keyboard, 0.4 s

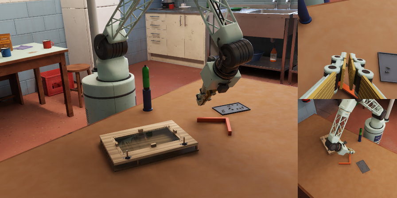R 204 483 1256, -23 73 64, 95 4 31, 5. Base. Camera 574, -2 35 94, 100 5 0

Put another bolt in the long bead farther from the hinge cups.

> a56 r11 s48 k15 e2 l5 x5
